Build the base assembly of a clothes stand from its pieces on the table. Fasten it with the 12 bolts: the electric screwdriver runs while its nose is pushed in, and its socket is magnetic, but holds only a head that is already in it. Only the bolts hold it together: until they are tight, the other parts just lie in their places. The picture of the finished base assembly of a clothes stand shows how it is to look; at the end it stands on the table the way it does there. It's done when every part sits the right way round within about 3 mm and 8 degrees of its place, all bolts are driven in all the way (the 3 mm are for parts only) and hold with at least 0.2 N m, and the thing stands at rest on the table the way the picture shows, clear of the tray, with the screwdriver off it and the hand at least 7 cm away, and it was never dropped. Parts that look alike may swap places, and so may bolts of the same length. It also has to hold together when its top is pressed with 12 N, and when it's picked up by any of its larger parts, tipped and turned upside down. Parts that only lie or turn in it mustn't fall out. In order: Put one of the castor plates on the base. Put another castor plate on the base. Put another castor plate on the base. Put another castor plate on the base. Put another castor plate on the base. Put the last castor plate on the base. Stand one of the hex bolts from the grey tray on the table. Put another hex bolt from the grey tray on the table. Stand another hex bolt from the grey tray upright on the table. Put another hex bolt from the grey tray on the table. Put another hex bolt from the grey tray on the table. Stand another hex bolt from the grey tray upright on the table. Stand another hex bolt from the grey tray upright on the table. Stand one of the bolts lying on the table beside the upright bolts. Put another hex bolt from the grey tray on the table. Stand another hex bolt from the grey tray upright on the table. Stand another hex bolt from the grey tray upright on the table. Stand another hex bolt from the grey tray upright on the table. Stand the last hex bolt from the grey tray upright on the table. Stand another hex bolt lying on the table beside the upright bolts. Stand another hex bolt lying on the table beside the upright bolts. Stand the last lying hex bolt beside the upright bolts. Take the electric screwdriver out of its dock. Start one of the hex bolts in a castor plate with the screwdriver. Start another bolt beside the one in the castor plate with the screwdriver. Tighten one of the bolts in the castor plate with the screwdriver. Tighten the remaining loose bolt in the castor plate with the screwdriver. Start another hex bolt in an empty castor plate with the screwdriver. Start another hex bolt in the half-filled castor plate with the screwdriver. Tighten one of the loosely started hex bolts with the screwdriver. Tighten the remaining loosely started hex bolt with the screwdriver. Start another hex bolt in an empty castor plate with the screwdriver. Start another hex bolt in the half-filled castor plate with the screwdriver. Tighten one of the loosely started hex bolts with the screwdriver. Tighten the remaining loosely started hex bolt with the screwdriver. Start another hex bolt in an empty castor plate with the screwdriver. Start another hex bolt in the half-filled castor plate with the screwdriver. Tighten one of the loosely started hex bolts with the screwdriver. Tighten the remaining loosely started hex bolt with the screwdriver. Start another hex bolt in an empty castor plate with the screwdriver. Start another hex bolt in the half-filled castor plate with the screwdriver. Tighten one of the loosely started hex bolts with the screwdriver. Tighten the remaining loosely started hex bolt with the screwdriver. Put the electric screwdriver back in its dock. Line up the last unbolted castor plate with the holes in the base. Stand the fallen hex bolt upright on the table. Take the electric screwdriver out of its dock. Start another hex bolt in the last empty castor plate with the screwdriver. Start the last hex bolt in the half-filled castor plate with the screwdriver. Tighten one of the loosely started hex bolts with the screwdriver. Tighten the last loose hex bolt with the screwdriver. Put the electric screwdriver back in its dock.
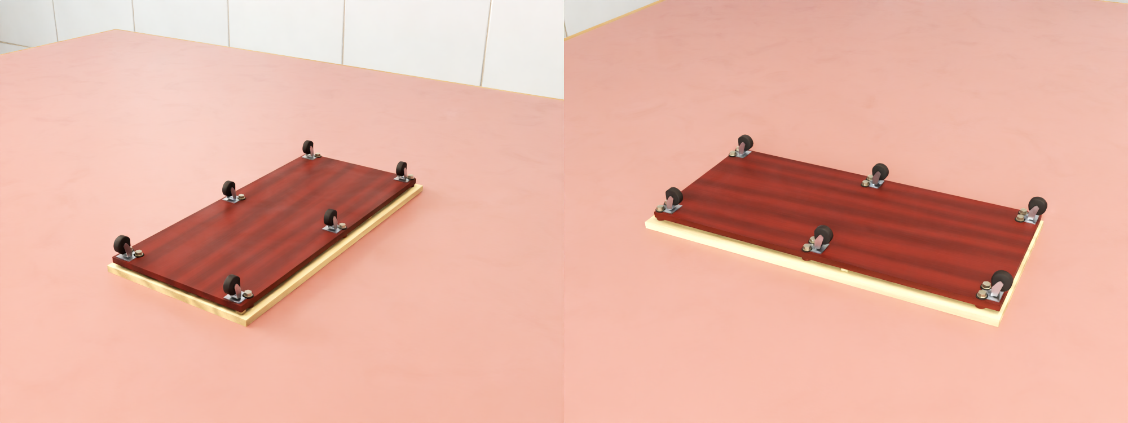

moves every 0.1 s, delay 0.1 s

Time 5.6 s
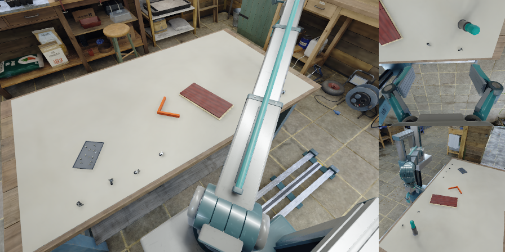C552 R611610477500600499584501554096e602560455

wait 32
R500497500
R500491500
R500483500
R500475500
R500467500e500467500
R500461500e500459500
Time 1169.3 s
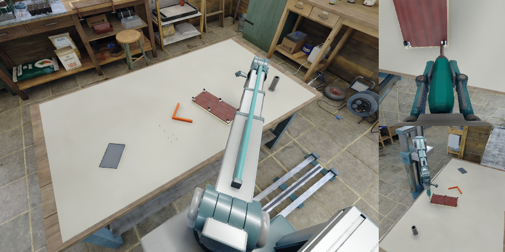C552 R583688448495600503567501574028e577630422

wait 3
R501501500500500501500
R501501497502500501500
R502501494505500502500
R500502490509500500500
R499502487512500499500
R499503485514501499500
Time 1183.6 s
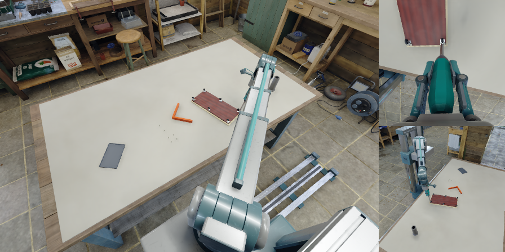C552 R585686449489599502567506574028e584629424

R493504500
R497505500
R499506500
R499505500
R499506500
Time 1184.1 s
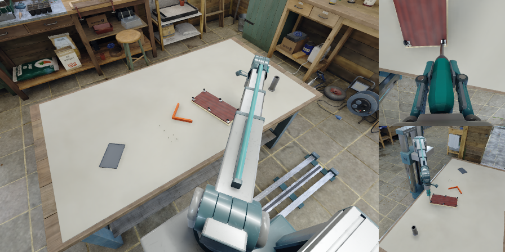C552 R583688448495600502567502574028e577630423

R499507500
R499509500
R499508500
R499507501
hold
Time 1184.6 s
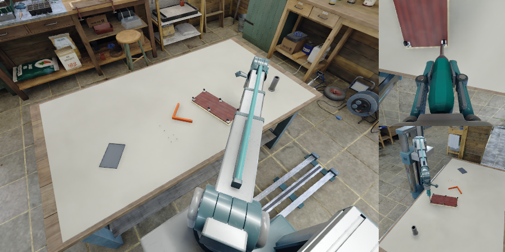C552 R583689449495600503567501574028e577631424

hold
hold
hold
hold
hold
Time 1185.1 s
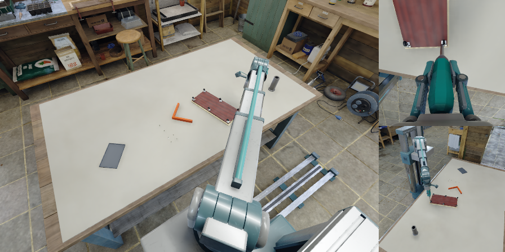C552 R583689449495600503567502574028e577631423

hold
hold
hold
hold
hold
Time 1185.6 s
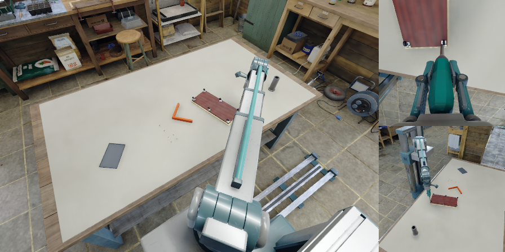C552 R583689449495600502567502574028e577631424

hold
hold
hold
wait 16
R501501500
R501499499501500500500
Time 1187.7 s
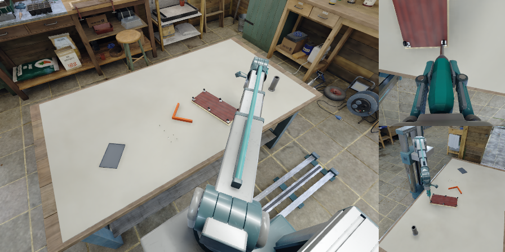C552 R583689449495600502567502574028e577631424

R501498497503500501500
R501500494506500501500
R500501490509501500500
R498503487512501498500
R499503485514501498500
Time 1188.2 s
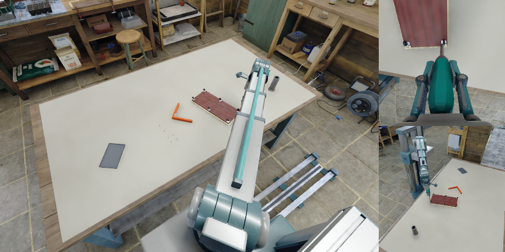C552 R583689446494599509567497574028e578631419

R501504485515500500500
R503504485514500502500
R504504486514500503500
R504504487513501502500
R503504488512500502500
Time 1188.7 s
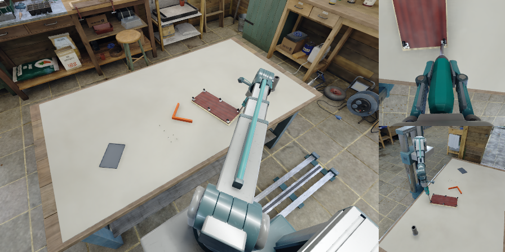C552 R583690440493596527568484572028e577633403

R502503491509500501500
R502502494506500501500
hold
R500500498
R500498498
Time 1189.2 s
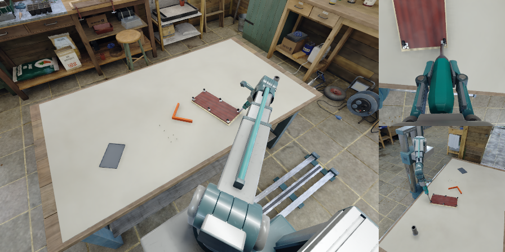C552 R584691437491593537568479570028e579636393

R500497498
R500497498501500500500
hold
hold
hold
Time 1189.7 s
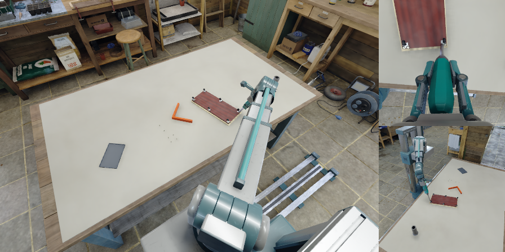C552 R584690437491592538568478570028e579635392

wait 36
R500498499
R499489497
R496478495499500499500
R489465492497500499500
R481456490494499498500
R473448489492499498500
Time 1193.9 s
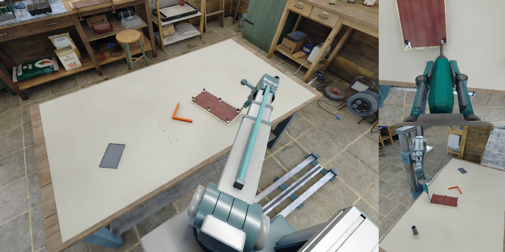C552 R583685435492593537568478570028e577631391

R468442489491499498500
R464439489491499498500
R460439489491499498500
R455443488491499498500
R450449487491499498500
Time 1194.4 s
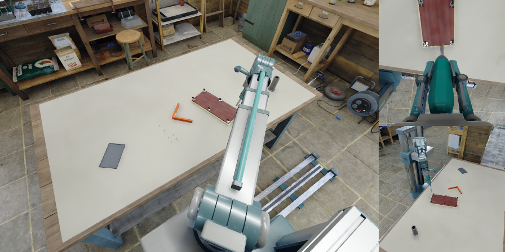C552 R571663431494596526566484573028e566611392

R444457485491500498500
R440464483492500499500
R434473483493500499500
R431480483494500499500
R429487482494500499500
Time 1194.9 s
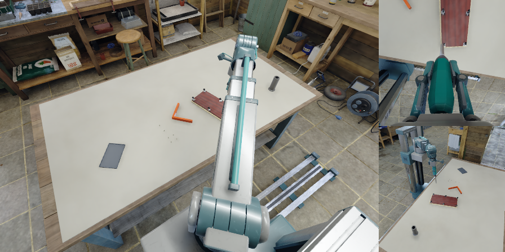C552 R549646425497599515566491575028e546596392

R430490482
R431495481496500500500
R432500481497501500500
R432506481497501500500
R432512481
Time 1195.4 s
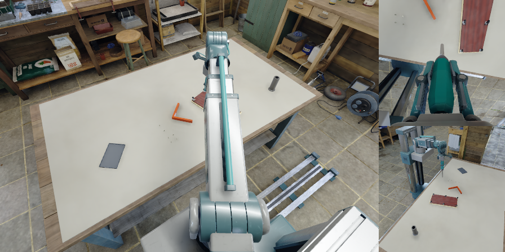C552 R522643418499600508566494575028e523593389

R433519480498500501500
R434526481498500501500
R439533482497500500500
R443539485
R450546487497501500500
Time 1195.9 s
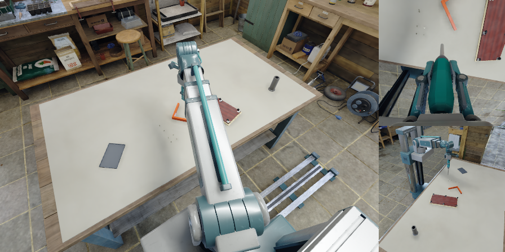C552 R496650411500600506567496575028e501599383

R455551489497501500500
R459555490497501500500
R462556491497500500500
R467553492497500500500
R471547492497500500500
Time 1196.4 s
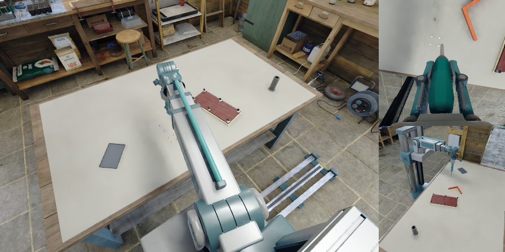C552 R478671406501600502567498574028e486616381

R478540494
R484533495498500500500
R491522497
R495512499
hold
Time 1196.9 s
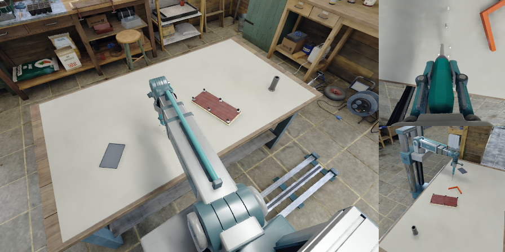C552 R469687404501600498567500574028e479629381

hold
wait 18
R501500499
R503502496
R505504494
R506504493
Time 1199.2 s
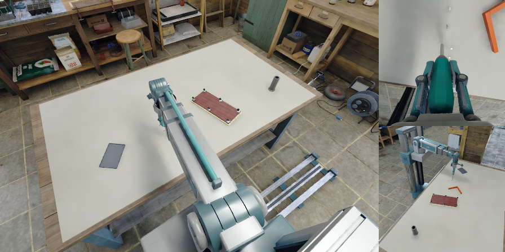C552 R469688403501600498567501574028e478630381

hold
hold
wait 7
R500500500
R500501500
R500502500
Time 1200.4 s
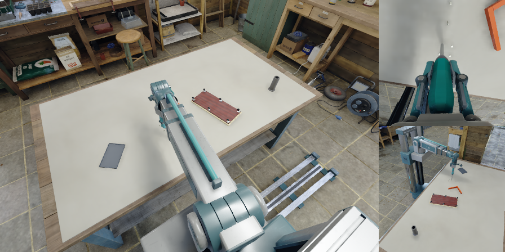C552 R470689402501600498567501574028e480631379

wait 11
R500500500
R500502500
R500503499
R501505499
R501506499
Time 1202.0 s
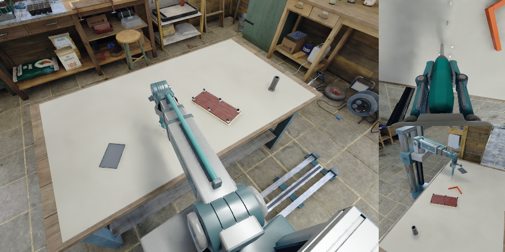C552 R470690402501600498567501574028e480632380

hold
R500504500
hold
hold
hold
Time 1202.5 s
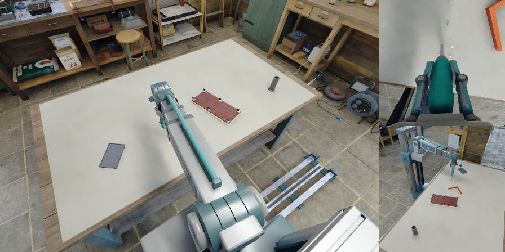C552 R470691401501600498567501574028e480632379

hold
R500501500
R501499501
hold
hold
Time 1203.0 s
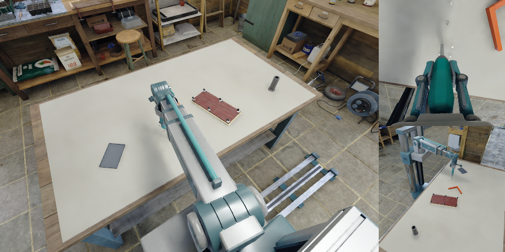C552 R470691402501600498567501574028e480632379

R500501500
hold
hold
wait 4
R500502500500495500500
R500502500500488500500
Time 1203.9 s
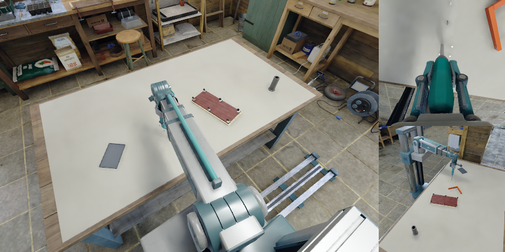C552 R470690402501600498567501574028e480632379

R500502500500482500500
R500502501500478500500
R500502501500475500500
R500502501500473500500
R500502500500474500500
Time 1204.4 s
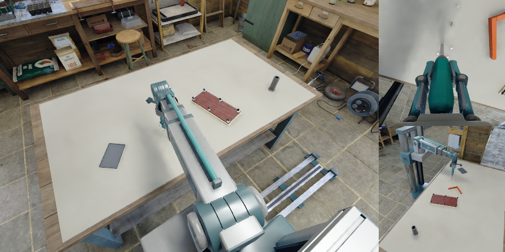C552 R470690402501600498550501587028e480632380

R500501500500476500500
R500501500500482500500
hold
hold
hold
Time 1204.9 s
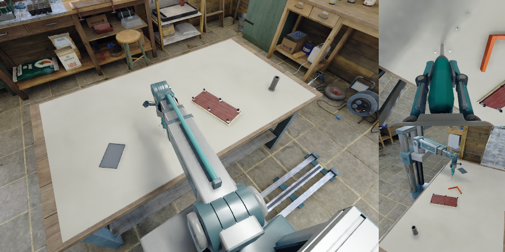C552 R471691402501600498523501597028e480632379

hold
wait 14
R500499500
R500498500
R499495500
R500490500
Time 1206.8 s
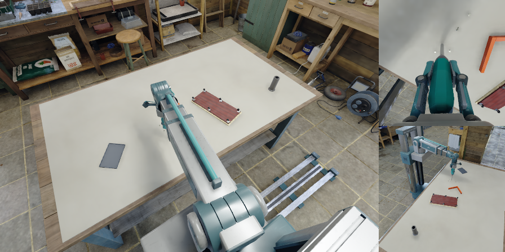C552 R471690402501600498521501598028e480632379

R501482501
R504473503500501500500
R512464509500502500500
R521459517500504500500
R535463527501506500500
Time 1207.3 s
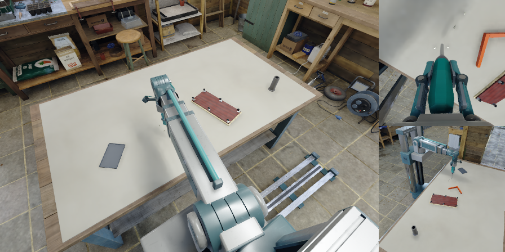C552 R472681403501600498523501597028e481626380

R545471536501507501500
R551480542501508501500
R553486545500508501500
R554490547500509501500
R555493547501509500500
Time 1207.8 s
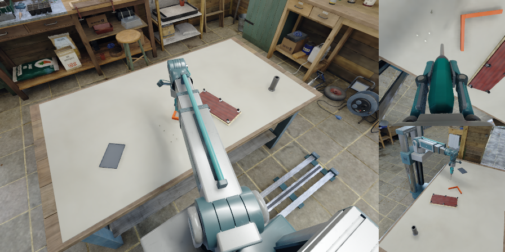C552 R490672418500600499532501595028e494617392

R556495548501510501500
R556496547501510501500
R556497546501510501500
R556498544501510501500
R556500544501510500500
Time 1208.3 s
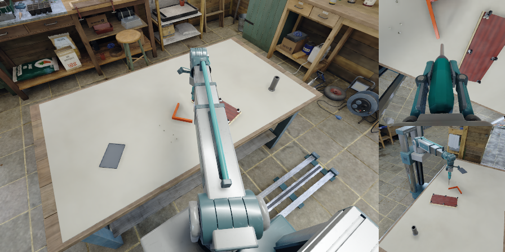C552 R511670436498600499544502590028e513615410

R556501545501510501500
R556502545501510501500
R556502545501510501500
R557502545501510501500
R556503546501509500500
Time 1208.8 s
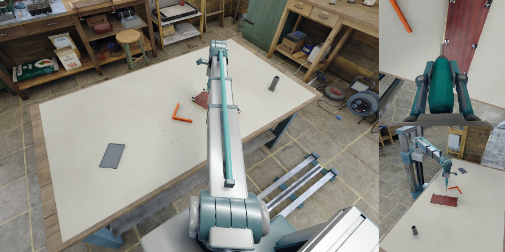C552 R533671454496600501556502583028e532615426

R555505545501508500500
R551508543501508500500
R546512538500507501500
R539517532500506501500
R529521523
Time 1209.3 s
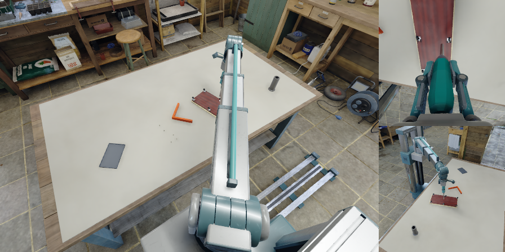C552 R553674471495600502565502576028e551617443

R519522515501503500500
R510516508
hold
hold
hold
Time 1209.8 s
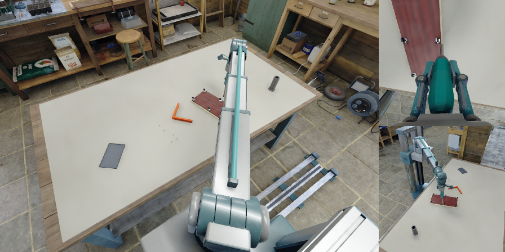C552 R560681476495600503567501574028e558624450

hold
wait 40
R499500500
R498504498
R495511496500500499500
R494516494
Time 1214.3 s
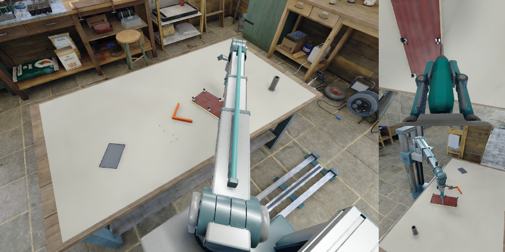C552 R559682476495600503567501574028e558624450

R494514495
hold
hold
hold
hold
hold
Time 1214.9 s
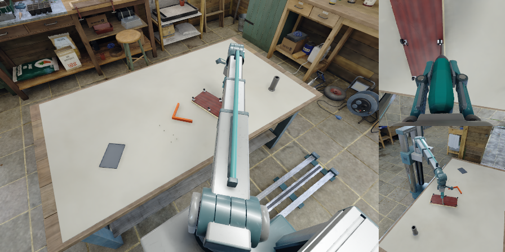C552 R558686475496600503567501574028e556628448

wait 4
R500500499
R500502499
R500505500
R500507500
R500507500
hold
R500499500
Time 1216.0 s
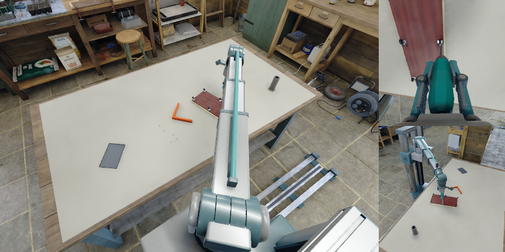C552 R558688474496600503567501574028e556630448

hold
hold
hold
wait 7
R500501499
R500503499
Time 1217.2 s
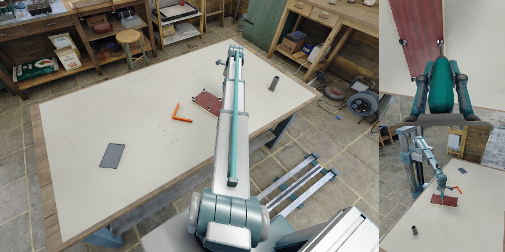C552 R558688475496600503567501574028e556630448

R500505499
R500507499
hold
R500505500
hold
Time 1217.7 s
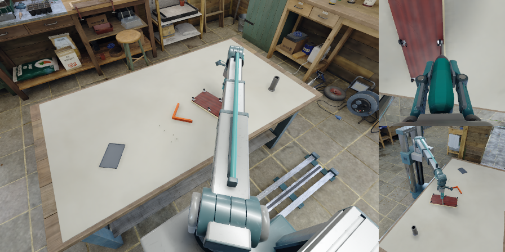C552 R558689474496600504567500574028e556631448

hold
hold
hold
hold
hold
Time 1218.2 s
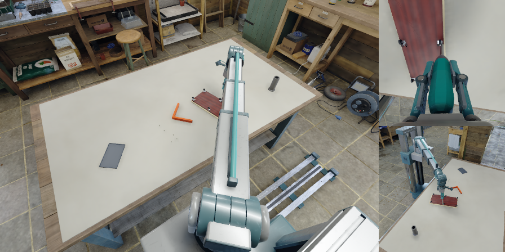C552 R558689475496600503567500574028e556631448

hold
hold
R500502500
R500501500
R500500500
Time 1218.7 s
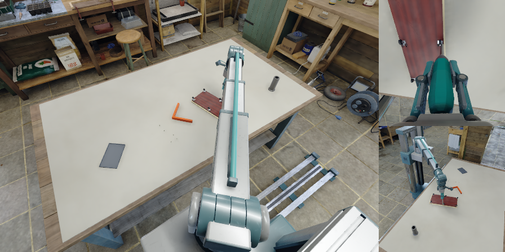C552 R558689475496600503567500574028e556631448

R500499500
hold
hold
hold
hold
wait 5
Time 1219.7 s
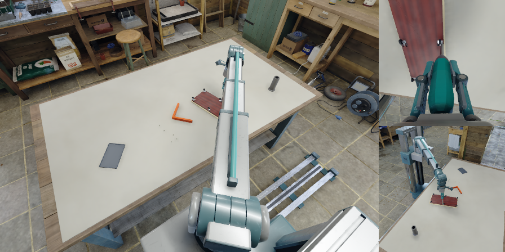C552 R558688474496600503567501574028e556630448

R501500499
R502500499500500501500
R504500499500500503500
R506500499500500505500
R509501500499500507500
R512501502498499510500
R514502503497499512500
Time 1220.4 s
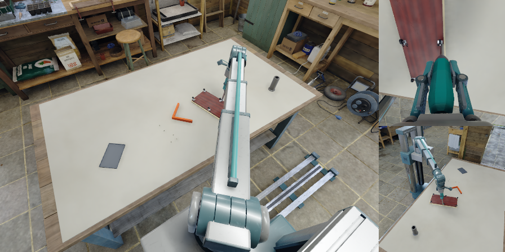C552 R559688474491600504567503574028e559631447

R515502503497499514500
R515503501499499514500
R516504499500500514500
R515504498501500513500
R513504498501500512500
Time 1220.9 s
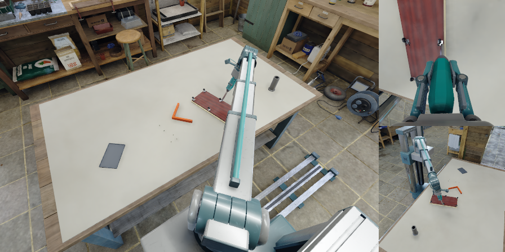C552 R565689475473596501565517574028e574633450

R511503499501500510500
R508502499501500507500
R505501499500500505500
hold
R502498499500500501500
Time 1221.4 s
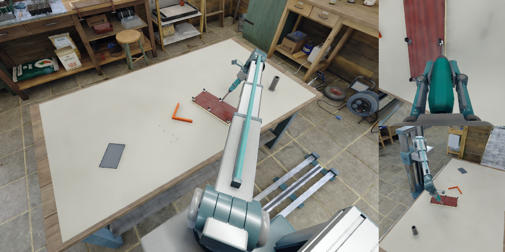C552 R569691474461592503562524575028e584636449

R502496499
R502495499
hold
hold
hold
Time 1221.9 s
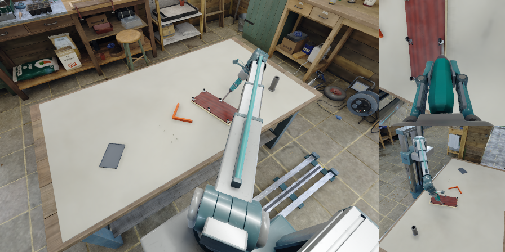C552 R570690474460592503562525574028e585636449

hold
hold
hold
R500499500
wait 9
R500495499
R501485498500500499500
R497475494499500498500
R485468486499501495500
R470469478499501492500
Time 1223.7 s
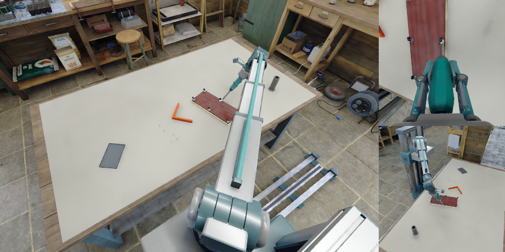C552 R570686474461592503562524574028e584633448

R456476469499501489500
R448485464498501488500
R443491461498501487500
R442495460498501488500
R442497460499501489500
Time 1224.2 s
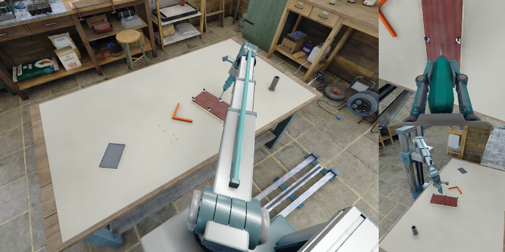C552 R555678463474596501566517573028e564623437

R443497460499500491500
R443498460499500492500
R442498459499500493500
R441499459499500495500
R441499460499499496500
